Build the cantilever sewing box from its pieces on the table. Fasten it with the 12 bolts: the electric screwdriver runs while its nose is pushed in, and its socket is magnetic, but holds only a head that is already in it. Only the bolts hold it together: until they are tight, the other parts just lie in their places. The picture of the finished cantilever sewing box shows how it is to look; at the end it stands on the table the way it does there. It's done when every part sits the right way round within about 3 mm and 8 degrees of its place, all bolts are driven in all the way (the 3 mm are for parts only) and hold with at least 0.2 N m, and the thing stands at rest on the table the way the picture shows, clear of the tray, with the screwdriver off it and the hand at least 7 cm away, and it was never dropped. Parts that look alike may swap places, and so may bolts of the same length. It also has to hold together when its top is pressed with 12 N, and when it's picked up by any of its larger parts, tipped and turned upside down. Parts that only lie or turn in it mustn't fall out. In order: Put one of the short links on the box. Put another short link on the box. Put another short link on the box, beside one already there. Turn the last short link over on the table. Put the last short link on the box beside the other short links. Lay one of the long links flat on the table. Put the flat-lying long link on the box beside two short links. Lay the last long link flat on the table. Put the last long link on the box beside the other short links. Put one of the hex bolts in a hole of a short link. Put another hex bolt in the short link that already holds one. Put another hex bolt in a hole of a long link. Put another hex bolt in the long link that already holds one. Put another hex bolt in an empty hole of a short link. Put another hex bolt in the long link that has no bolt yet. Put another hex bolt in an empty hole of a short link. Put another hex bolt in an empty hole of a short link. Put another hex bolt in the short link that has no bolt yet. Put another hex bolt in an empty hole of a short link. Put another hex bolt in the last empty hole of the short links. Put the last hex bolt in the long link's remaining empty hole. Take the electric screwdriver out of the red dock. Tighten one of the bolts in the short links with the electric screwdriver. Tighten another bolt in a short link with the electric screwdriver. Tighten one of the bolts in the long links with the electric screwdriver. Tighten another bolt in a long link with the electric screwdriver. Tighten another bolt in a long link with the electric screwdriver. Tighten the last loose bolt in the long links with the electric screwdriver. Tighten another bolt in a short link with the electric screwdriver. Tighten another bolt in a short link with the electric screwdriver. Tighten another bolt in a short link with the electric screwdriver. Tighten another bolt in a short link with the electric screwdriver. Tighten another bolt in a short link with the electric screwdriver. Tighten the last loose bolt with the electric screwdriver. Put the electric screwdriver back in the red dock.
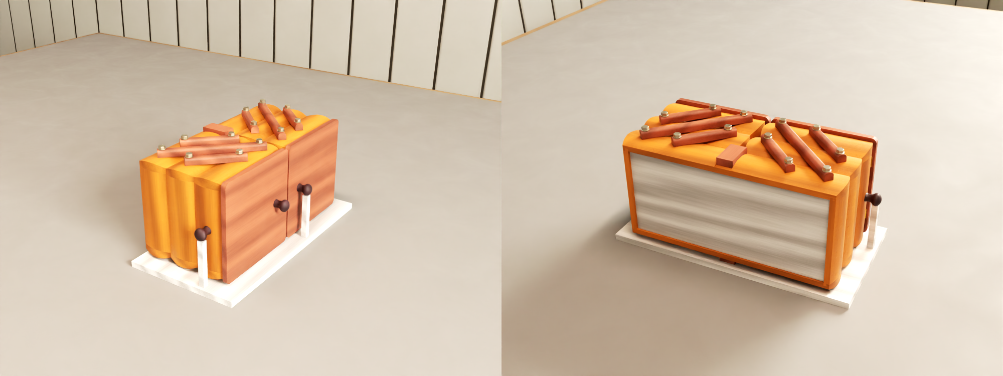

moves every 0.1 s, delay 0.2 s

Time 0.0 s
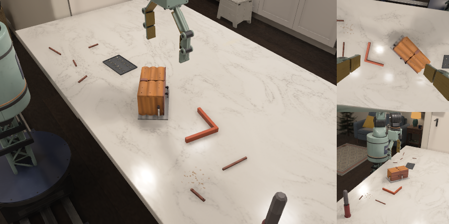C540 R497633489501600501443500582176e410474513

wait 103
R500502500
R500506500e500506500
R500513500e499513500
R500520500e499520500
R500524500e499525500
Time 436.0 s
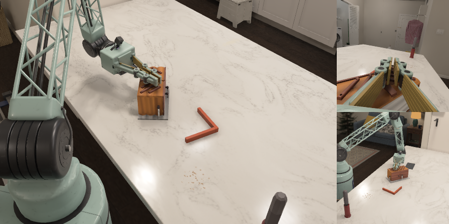C540 R485672502575507434434501425006e423554521

R501499501
hold
hold
hold
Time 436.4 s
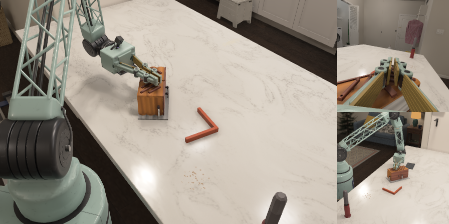C540 R486671502575507434434501425006e424553521

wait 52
R500501500
R500502500
R500502500
R500502500
hold
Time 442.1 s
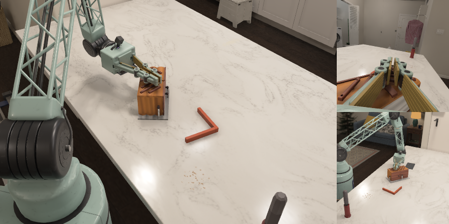C540 R486672502575507434434501425006e424554521

hold
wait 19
R500500500
R500499500
hold
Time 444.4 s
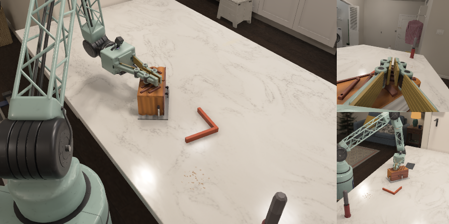C540 R486672502575506434434501425006e423554522

R500499500
R500499500
hold
hold
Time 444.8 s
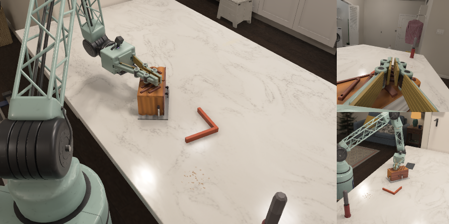C540 R486671502575507434434501425006e423554521

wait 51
R501500500
hold
R501499500
hold
hold
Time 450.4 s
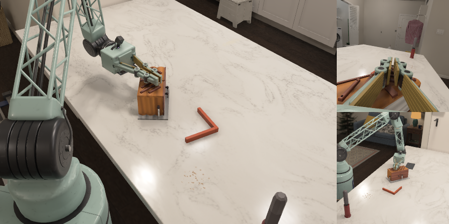C540 R486671502575507434434501425006e424553521

hold
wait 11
R500500500499500501500
R500500500499500502500
R500500500499500502500
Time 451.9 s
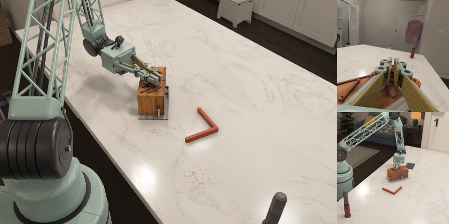C540 R486671502575507434434501425006e424553521

hold
hold
hold
hold
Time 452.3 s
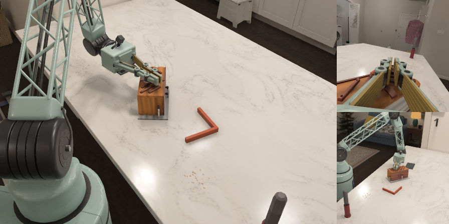C540 R486671502575508434434499425006e424553521

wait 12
R500501500
R500502500
R500502500
R500502500
hold
R500501500
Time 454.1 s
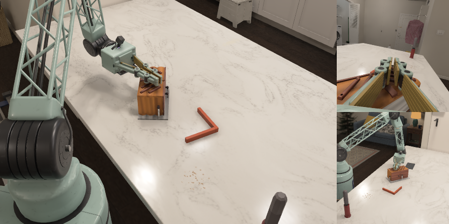C540 R486672502575507434434499425006e424553521

hold
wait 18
R500500500502500499500
hold
R500500500502500500500
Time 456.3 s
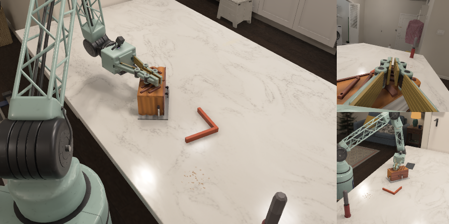C540 R486672502575508434434499425006e424554521

hold
hold
hold
hold
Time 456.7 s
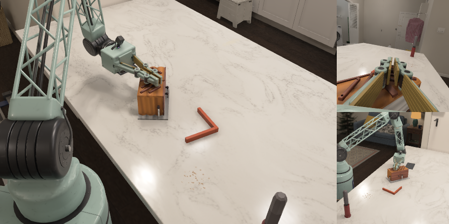C540 R486672502575509434434501425006e424553521

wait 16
R500501500
R500502500
R500502500
R500502500
R500502500
R500502500
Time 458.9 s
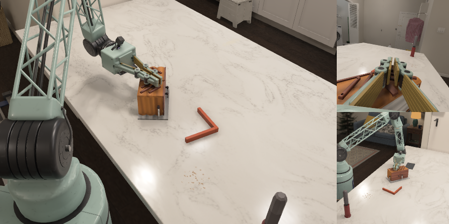C540 R486673502575509434434501425006e424553521

hold
R500501500
hold
hold
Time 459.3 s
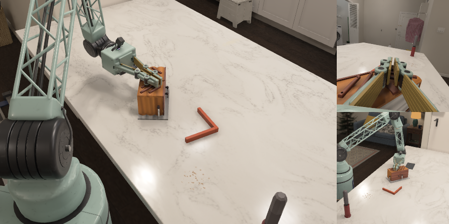C540 R486674502575509434434501425006e424554521

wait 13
R500500500500500500508
hold
hold
hold
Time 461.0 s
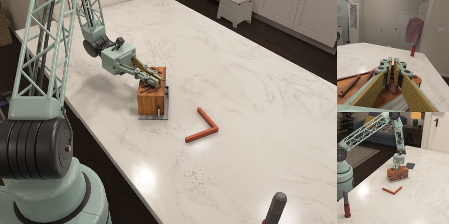C540 R486674502575509434434501425006e424554521

hold
hold
hold
hold
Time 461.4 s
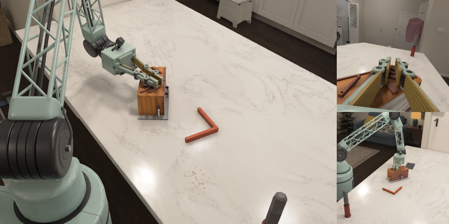C540 R486674502575509434434501425015e424554521

hold
hold
hold
hold
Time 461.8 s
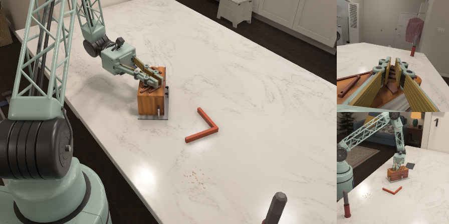C540 R486674502575509434434501425015e424554521

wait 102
R500499500
R500497500
R500495500
R500493501
R499492504500499501500
R497490509500497503500
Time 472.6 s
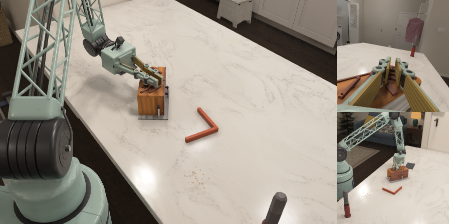C540 R486672502575509434434501425015e424552520

R495488517500495506500
R494487524501494508503
R492488532501491511500
R489489539501488514500
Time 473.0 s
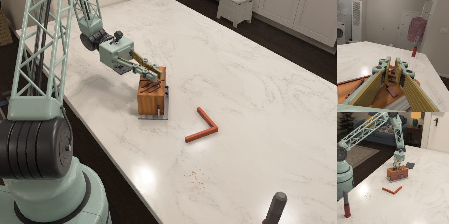C540 R484667507577514438438497422015e421545516

R485492543501486517495
R484495545501484519494
R482498546501483520500
R481501545502483521505
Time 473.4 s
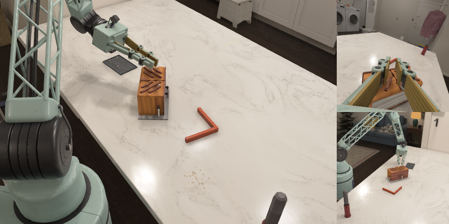C540 R480664522581529449450487414018e416536509

R479504544503483522500
R478506542503482522500
R478510540503482522500
R479513538503482523500
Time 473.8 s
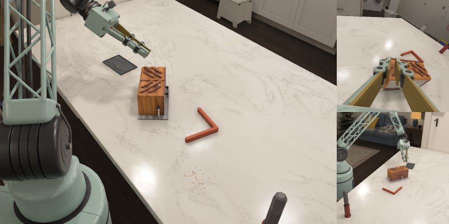C540 R470664543578555470480477405012e413522496

R478516535503482523503
R477518533503482524500
R475521530503482524496
R474524528503483524500
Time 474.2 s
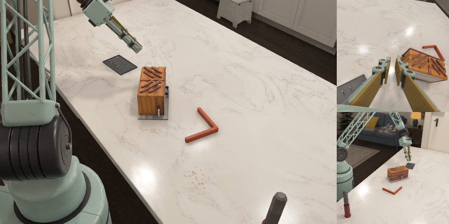C540 R462668557565574487508476403015e414516491

R473528525503483523500
R474531521503484523506
R477531516503485521500
R481528512503487519500
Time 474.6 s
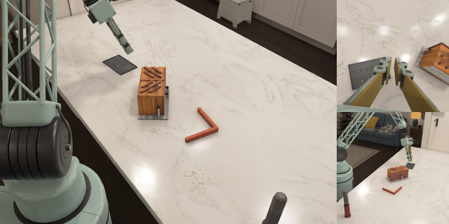C540 R449679570539592502540485410011e421515489

R485524508502490515500
R490521505502493511500
R493516502501496508500
R497509499
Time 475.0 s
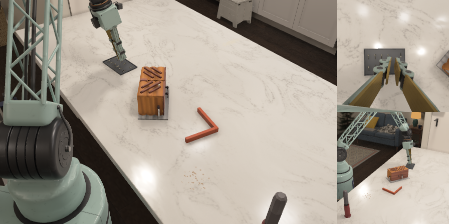C540 R443689574519598508556496417011e426517492

R499505499
hold
hold
hold
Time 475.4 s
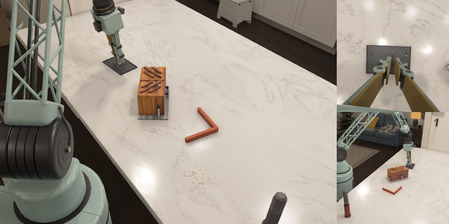C540 R441694575513599509559500419011e428519493

hold
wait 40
R500501500
R500503500500501500500
R500505500
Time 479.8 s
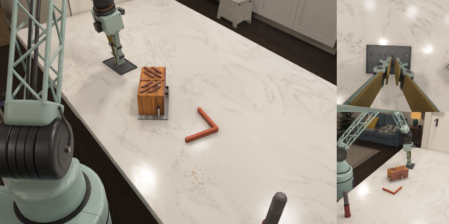C540 R441694575512599509559500419011e429519493

R500506500500501500500
R499506500
R499506500500501500500
R500505500
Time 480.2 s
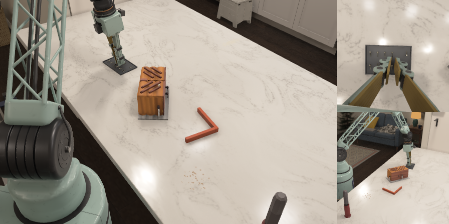C540 R441695575512599509558500418011e429520494

R500504500
R500504500
R500503500
hold
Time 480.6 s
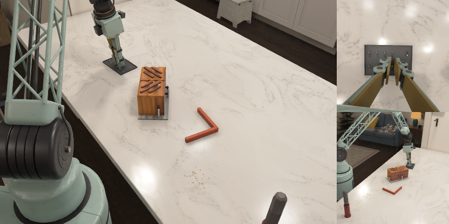C540 R441698575512599509557500418011e428521496

R500501500
hold
R500501500500500500494
R500501500500500500494
R500501500500500500494
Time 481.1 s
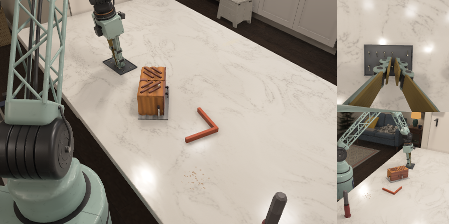C540 R441698575512599509557500418011e428521496

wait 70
R500499500
R500497500
R501492499500501499500
R502488496500502498500
